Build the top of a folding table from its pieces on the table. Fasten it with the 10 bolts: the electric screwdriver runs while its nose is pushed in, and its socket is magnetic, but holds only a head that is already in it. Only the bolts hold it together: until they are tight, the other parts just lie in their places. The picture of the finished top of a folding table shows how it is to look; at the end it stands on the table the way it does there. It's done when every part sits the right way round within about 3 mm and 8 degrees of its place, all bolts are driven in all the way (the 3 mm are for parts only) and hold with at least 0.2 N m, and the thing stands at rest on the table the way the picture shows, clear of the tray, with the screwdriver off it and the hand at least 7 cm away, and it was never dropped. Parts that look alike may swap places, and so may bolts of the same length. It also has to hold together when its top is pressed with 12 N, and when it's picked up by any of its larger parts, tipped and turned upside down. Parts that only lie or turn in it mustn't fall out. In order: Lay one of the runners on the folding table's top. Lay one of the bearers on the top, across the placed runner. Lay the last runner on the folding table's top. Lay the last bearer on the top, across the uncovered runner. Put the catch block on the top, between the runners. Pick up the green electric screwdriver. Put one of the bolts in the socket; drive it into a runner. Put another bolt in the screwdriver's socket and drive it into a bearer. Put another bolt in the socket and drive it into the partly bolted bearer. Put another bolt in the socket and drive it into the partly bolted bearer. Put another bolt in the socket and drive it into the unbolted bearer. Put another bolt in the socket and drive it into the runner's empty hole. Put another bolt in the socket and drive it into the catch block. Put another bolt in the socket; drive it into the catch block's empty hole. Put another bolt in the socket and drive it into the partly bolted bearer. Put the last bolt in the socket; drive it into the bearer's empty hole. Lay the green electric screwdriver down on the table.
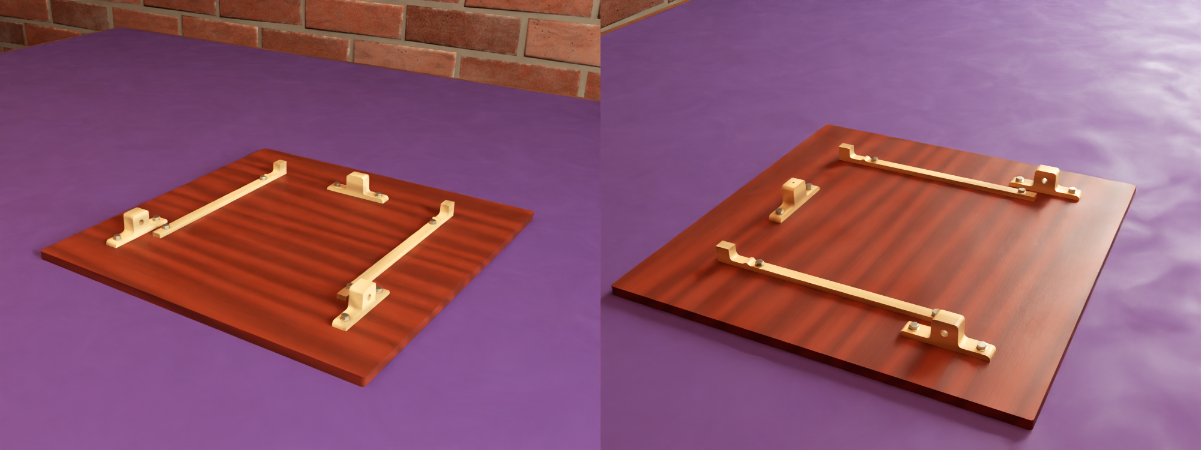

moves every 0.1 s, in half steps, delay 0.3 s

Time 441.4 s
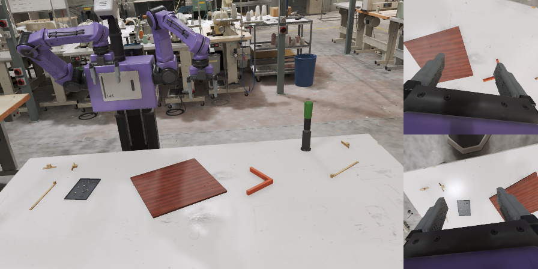C526 R386610624498600501600502504094e303564638 L493625598502600502600498501094e446549663

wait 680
R499502498500502500500
R495506496500508500500
R489512490500516500500
R481522484500526500500
R474530476500536500500
R469536472500544500500
R468540471500550500500
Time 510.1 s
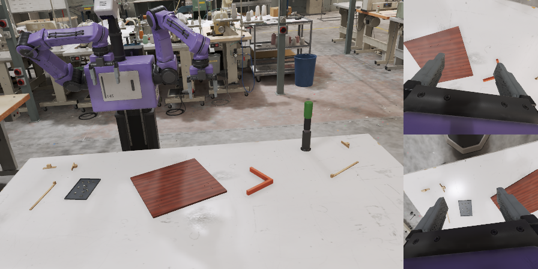C526 R384613622498600501600502495094e301565638 L493625598502600502600498501094e446549663

R467542469500552500500
R467542469500552500500
R464542468500552500500
R466542467500552500500
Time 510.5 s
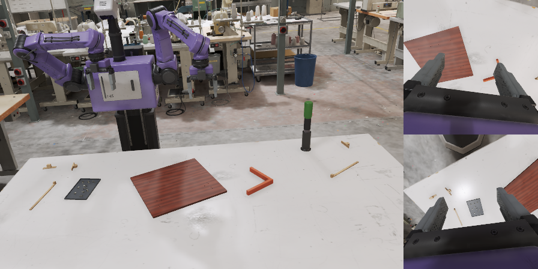C526 R380618618498600501596502473094e297567637 L493625598502600502600498501094e446549663

R466542467500552500500
R467542466500552500500
R466542465500552500500
R466542465498552501500
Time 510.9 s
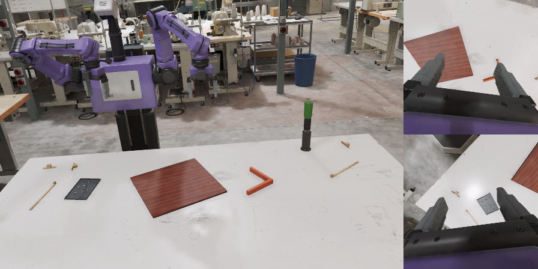C526 R374625612499600502585502447094e293570637 L493625598502600502600498501094e446549663

R464542466498554501500
R464542466498554501500
R466542467500552500500
R466542467500552500500
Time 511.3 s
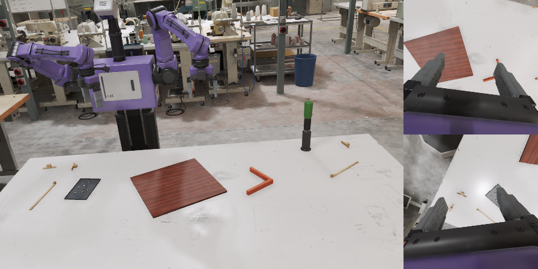C526 R368631607499600502567502425094e289573636 L493625598502600502600498501094e446549663

R467542466500552500500
R467542466500552500500
R468542468500552500500
R467542466500552500500
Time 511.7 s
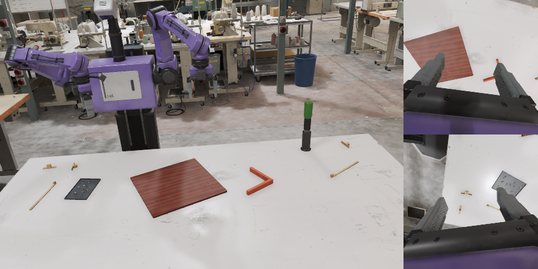C526 R362638602500600502543502410094e286577636 L493625598502600502600498501094e446549663

R467544466500552500500
R467544466498552501500
R466544467498554501500
R466544467498554501500
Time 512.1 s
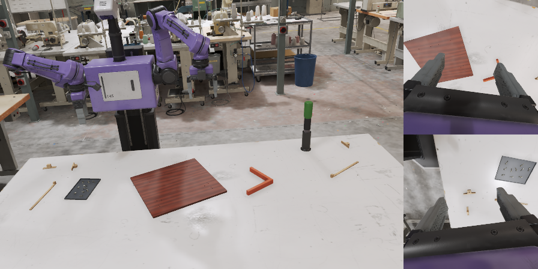C526 R357644597501600502516502401094e283580635 L493625598502600502600498501094e446549663

R466544467500552500500
R466544467500552500496
R466542467500552500500
R466542467500552500493
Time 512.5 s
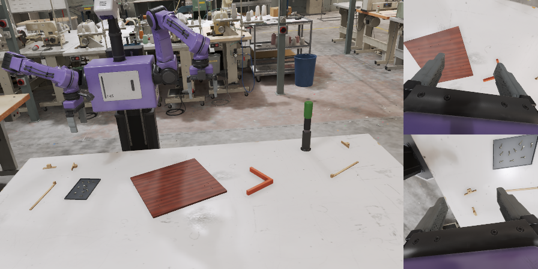C526 R350652592501600501484501401094e281583635 L493625598502600502600498501094e446549663

R466542467500552500500
R466542467500552500488
R464544466500552500500
R464542466498552501494
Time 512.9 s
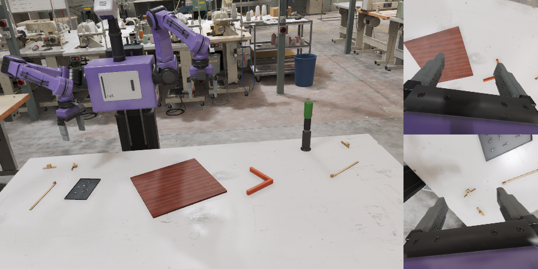C526 R345658588501600501460502408094e279587634 L493625598502600502600498501094e446549663

R464542466498554501500
R466542467500554500493
R468542468500552500500
R468542468500552500492
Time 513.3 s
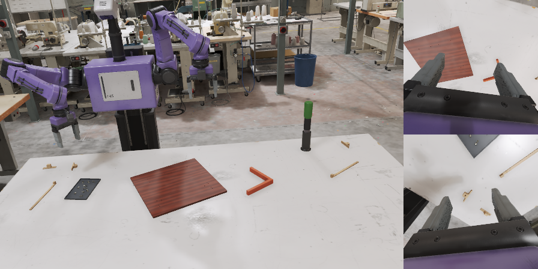C526 R340664583501600500436501423076e278590633 L493625598502600502600498501094e446549663

R468542468500552500500
R467542469500552500492
R467542466498552501500
R468542468498552501491
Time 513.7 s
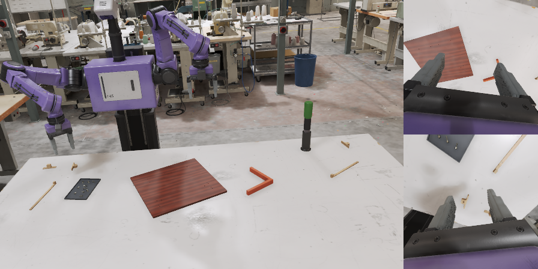C526 R335671579502600500417502444061e277594632 L493625598502600502600498501094e446549663

R468542468498552501500
R469542470500552500491
R469542470500554500500
R468542468499552498493
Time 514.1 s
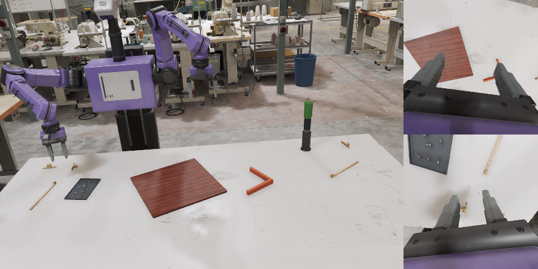C526 R330678573501600499404501473035e277597631 L493625598502600502600498501094e446549663

R469546470499550498500
R471550473500544500500
R478560480500532500500
R486566485500522500500
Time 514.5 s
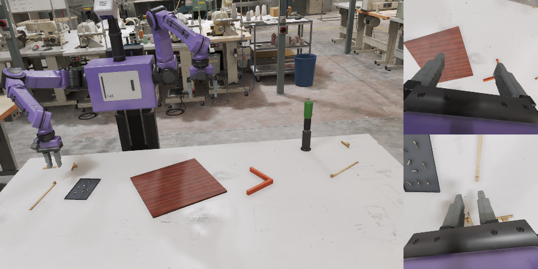C526 R326685569502600499400502501028e277601629 L493625598502600502600498501094e446549663

R493562493
R496548498498506501503
R497530499
hold
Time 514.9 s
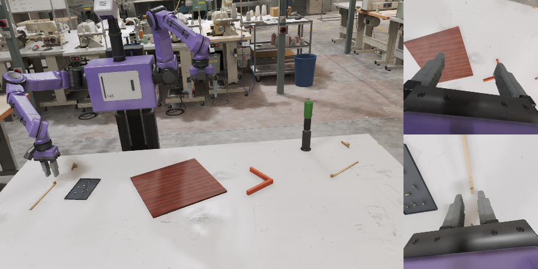C526 R324694567502600499401502513028e278605627 L493625598502600502600498501094e446549663

R500506500500500500495
hold
hold
hold
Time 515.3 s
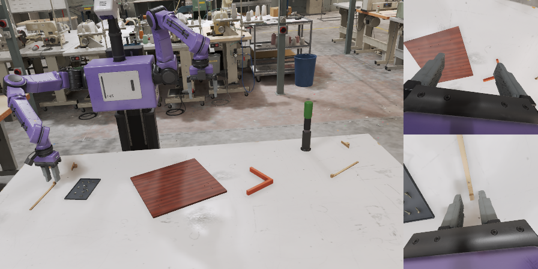C526 R323698567501600498401502514031e278607626 L493625598502600502600498501094e446549663

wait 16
R498504501
R498514501
R498522501
R498526501
R498520501
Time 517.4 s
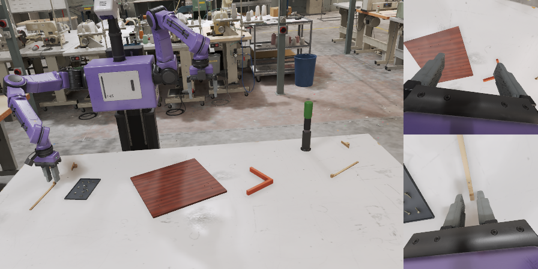C526 R323698567502600499401502513026e279607626 L493625598502600502600498501094e446549663

hold
hold
R500502500
R500502500498500501474
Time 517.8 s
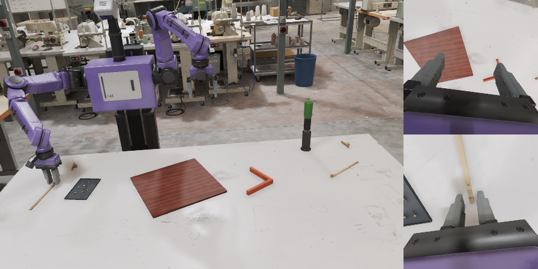C526 R323701567502600499401502513026e279609625 L493625598502600502600498501094e446549663

hold
hold
hold
R500498500
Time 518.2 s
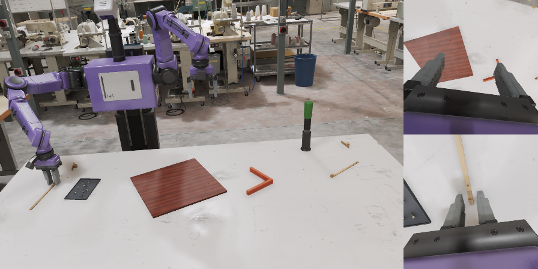C526 R323702567501600498401501513008e279609625 L493625598502600502600498501094e446549663

R500490500
R500480500
R502464499
R502450499
R503438501
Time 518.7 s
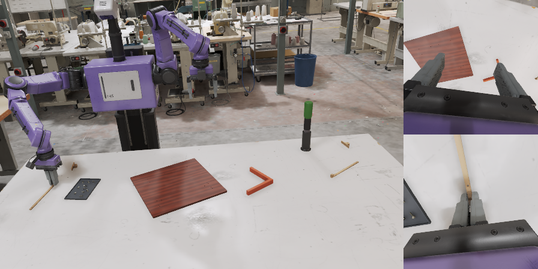C526 R323701567501600498401501513008e279608626 L493625598502600502600498501094e446549663

R501434502
R501444502
R499456503502500499500
hold
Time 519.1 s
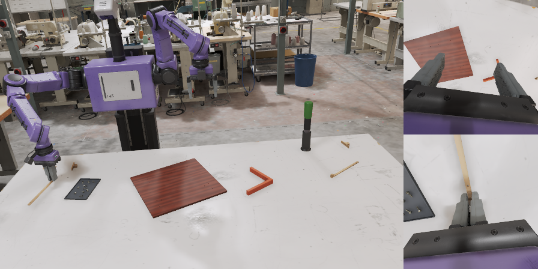C526 R323692567501600498401501513008e278604627 L493625598502600502600498501094e446549663

R500486500
hold
hold
hold
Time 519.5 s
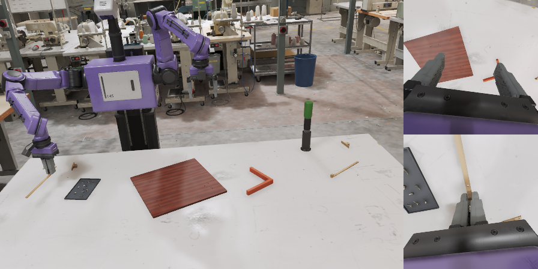C526 R323687567501600498401502513008e277602629 L493625598502600502600498501094e446549663

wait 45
R500496500 L503500501
R498482501 L514500503e496504490
R498462501 L531500504e493506478
R500434500 L554502511e495510465
